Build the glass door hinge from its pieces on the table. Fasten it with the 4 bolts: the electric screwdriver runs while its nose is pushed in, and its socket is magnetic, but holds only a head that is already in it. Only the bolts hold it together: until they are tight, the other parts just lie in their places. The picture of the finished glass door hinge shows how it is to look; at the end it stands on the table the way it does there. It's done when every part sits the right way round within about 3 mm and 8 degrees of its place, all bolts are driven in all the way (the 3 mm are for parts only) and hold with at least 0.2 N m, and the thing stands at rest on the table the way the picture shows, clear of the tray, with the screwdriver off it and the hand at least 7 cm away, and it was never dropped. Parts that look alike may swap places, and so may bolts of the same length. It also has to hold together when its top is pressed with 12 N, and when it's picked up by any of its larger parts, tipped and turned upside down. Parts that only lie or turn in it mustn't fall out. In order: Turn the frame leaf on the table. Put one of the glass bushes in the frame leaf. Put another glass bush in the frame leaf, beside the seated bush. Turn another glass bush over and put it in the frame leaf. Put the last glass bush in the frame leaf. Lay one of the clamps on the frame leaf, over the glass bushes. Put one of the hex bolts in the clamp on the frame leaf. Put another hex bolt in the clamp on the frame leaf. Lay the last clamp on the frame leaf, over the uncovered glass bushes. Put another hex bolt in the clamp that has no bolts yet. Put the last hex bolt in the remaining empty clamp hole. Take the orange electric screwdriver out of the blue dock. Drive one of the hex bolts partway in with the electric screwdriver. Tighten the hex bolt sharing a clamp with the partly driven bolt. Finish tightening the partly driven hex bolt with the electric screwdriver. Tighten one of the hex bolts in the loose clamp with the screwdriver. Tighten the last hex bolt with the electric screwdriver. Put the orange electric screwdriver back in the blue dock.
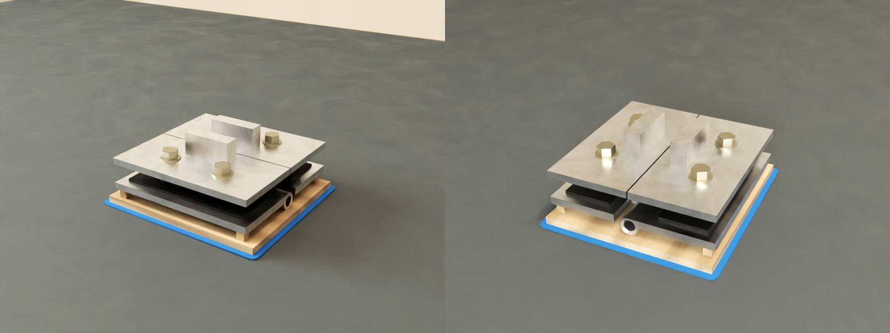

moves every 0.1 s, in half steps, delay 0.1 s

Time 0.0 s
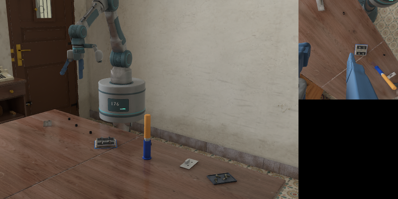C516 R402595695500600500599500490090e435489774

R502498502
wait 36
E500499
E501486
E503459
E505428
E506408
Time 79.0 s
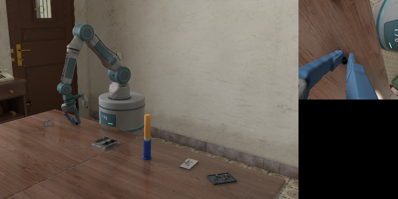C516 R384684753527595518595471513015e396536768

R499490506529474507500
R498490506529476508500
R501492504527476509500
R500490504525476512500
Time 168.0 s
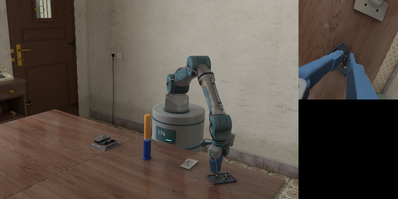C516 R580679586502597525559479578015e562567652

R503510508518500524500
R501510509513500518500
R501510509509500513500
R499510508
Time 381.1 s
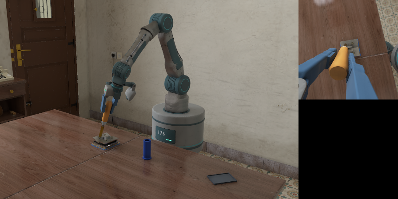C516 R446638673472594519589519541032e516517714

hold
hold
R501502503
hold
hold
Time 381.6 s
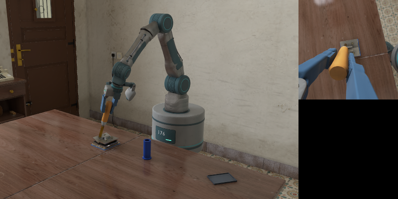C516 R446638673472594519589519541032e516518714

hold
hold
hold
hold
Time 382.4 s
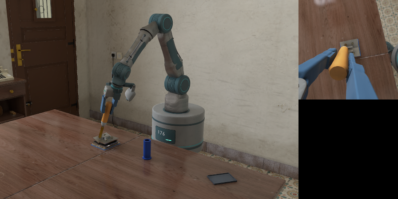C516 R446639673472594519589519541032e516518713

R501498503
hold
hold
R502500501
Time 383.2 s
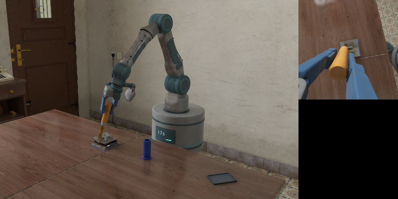C516 R446639673472594519589519541032e516518713

hold
hold
hold
hold
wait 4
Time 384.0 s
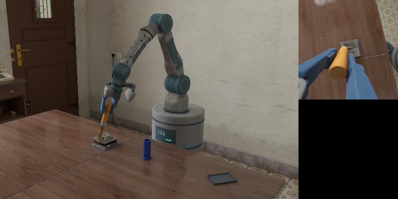C516 R446639673472594519589519541032e516518713

hold
hold
hold
hold
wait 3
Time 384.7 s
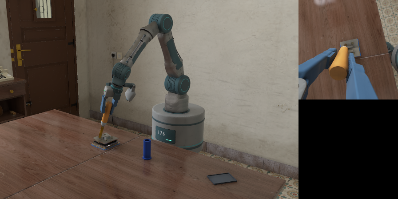C516 R446639673472594519589519541032e516518713

hold
hold
hold
hold
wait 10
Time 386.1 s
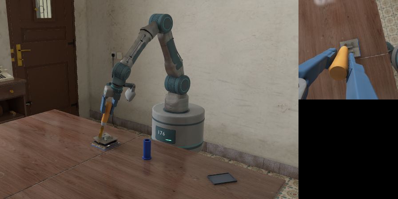C516 R446639673472594519589519541032e516518713

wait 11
R499498504499500497500
R495496507498500495500
R492496510494500493500
R489496511494500493500
R490496509495500491500
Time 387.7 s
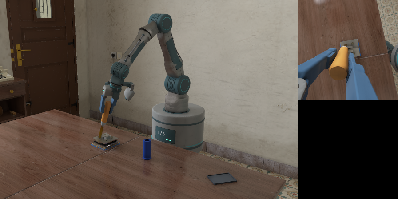C516 R444638674475595516590517541032e515518715

R488498508495500491500
R490498509494502493500
R490496509494502493500
R489498511496500494500
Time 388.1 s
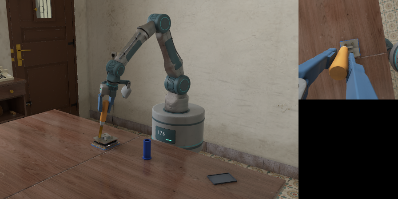C516 R442638675480597513590513540032e513518716

R489500511496500494500
R489498511494500493500
R489498511495500491500
R490498509497500492500
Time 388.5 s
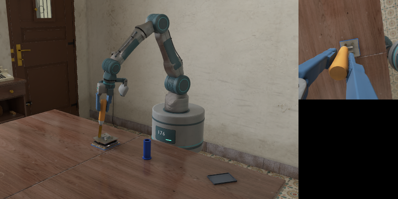C516 R439637678486599509591509540032e510518718

R492498509496500494500
R491498511496500494500
R489498510494500493500
R489500510496502494500
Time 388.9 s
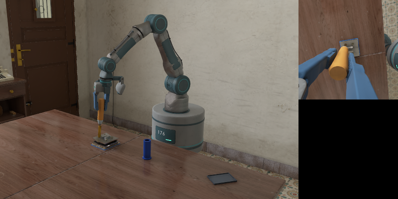C516 R437636679491599505591506540032e508519719

R490498509496502494500
R490498509496500494500
R492500509496500494500
R492498508498500495500
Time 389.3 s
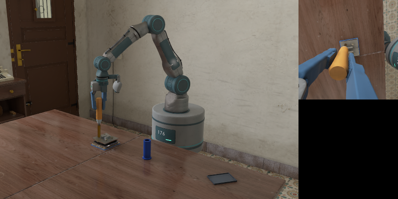C516 R434636681497600501592502540032e505520720

R498498506
hold
hold
R501498503
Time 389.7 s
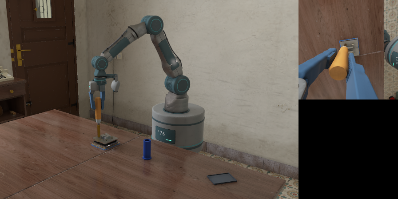C516 R433636682500600500592500540032e504520721

hold
hold
hold
hold
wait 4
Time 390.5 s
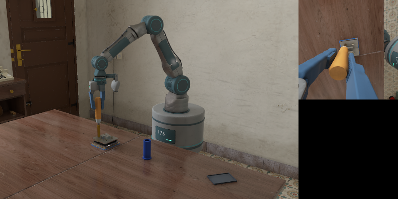C516 R433635682500600500592500540032e503520721

hold
hold
hold
hold
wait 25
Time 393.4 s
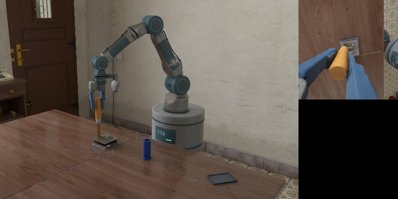C516 R433635682500600500592500540032e503520721

hold
hold
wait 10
R504502502
hold
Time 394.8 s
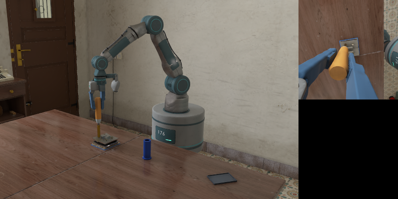C516 R433635682500600500592500540032e503520721

R501502503
R501502503
hold
hold
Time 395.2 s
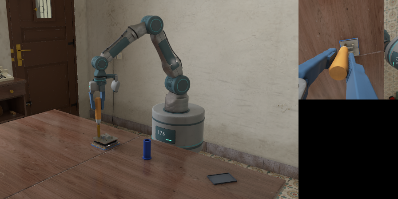C516 R433636682500600500592500540032e503521720

hold
hold
hold
hold
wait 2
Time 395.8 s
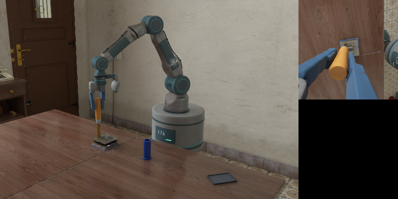C516 R433636682500600500592500540032e503521720

hold
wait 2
R503498503
hold
hold
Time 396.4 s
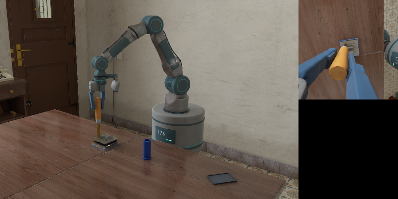C516 R433636682500600500592500540032e503520721

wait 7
R502498501
hold
hold
hold
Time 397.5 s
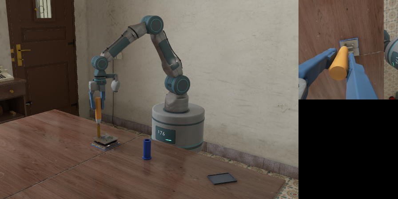C516 R433635682500600500592500540032e504520720

hold
hold
hold
hold
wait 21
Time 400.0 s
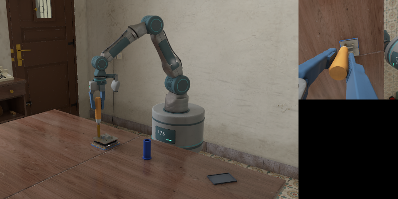C516 R433635682500600500592500540032e504520720

hold
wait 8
R503502503
hold
R501502503
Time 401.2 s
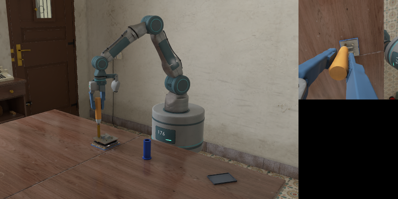C516 R433636682500600500592500540032e504520720

R502502501
R502504501
hold
hold
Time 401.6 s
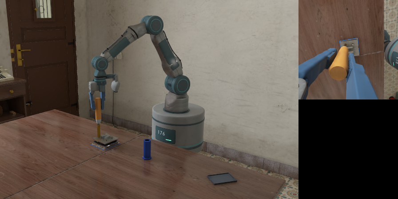C516 R433636682500600500592500540032e503521720

R503504503
hold
hold
hold
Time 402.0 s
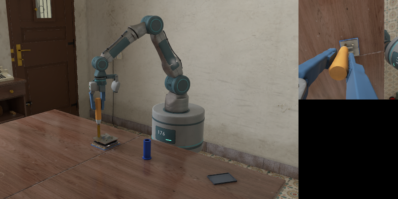C516 R433636682500600500592500540032e503521720

hold
hold
hold
hold
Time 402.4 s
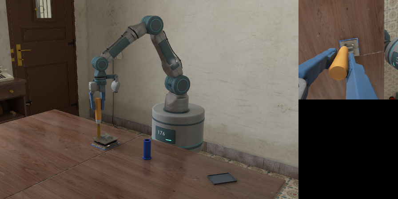C516 R433636682500600500592500540032e503521720

hold
hold
R502498501
R502496501
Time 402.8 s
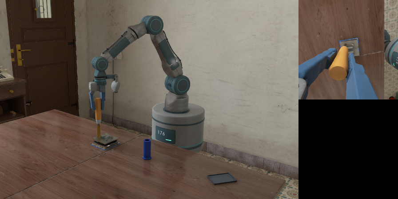C516 R433636682500600500592500540032e503521720

hold
R503498503
hold
hold
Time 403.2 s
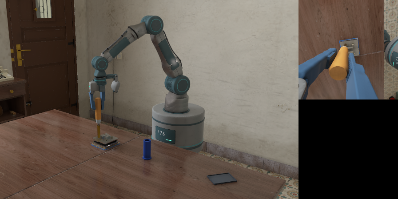C516 R433636682500600500592500540032e503521720

hold
hold
hold
hold
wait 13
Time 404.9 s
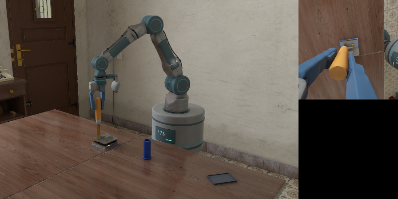C516 R433636682500600500592500540032e504520721

hold
hold
hold
hold
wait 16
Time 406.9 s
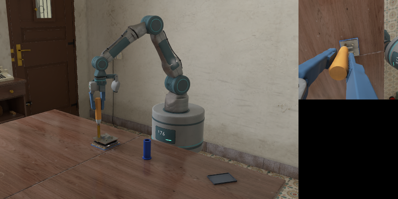C516 R433636682500600500592500540032e504520721

hold
hold
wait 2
R504492502
R504484502
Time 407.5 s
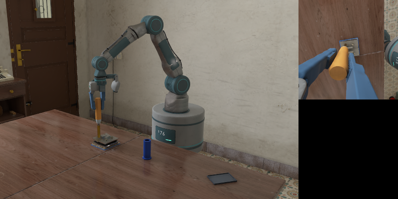C516 R433636682500600500592500540032e504520721

R504478502
R504474502
R508470497503500503500
R516468494504500506500
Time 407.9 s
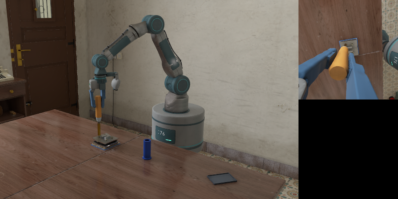C516 R433632682499600501592500539032e506519721

R530474496509500510500
R543484497512500514500
R548488499513500514500
R546488498514500513500
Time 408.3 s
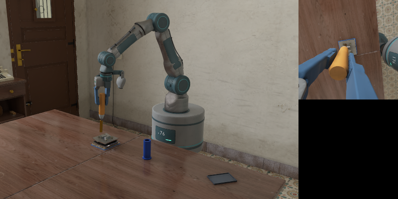C516 R440629681491599508592505540032e512517722

R538488499513500510500
R527490498509500508500
R513492499
hold
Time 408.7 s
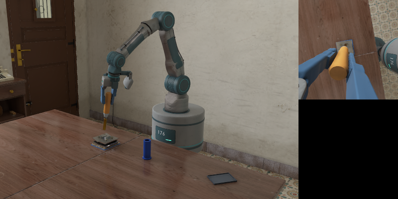C516 R447627680484597516591508540032e519515722

hold
hold
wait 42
R503500503
R506510511497500501500
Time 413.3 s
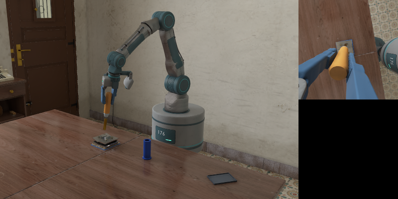C516 R447627680484598516591508540032e519514722

R506520516
R505520513496500500500
R505516509
R504512506
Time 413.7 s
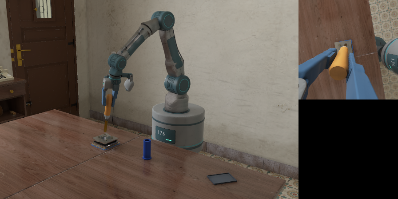C516 R447631683484598514591509540032e519514722

R503508503
R501502503
hold
hold
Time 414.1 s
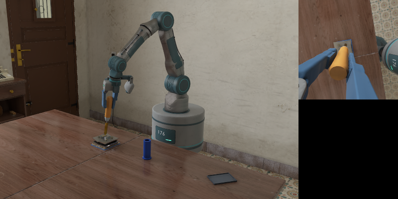C516 R447634683485598513591509540032e518515722

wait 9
R503496499
hold
hold
R502494501
hold
hold
R502496501
hold
hold
hold
hold
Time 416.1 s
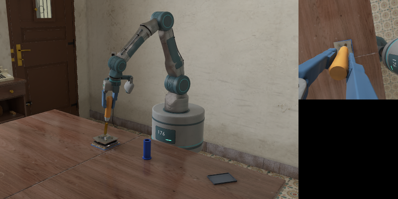C516 R447634683485598513591509540032e518515722

hold
R502496501
R502498501
R502502501
R501504503
R501504503
R501502503
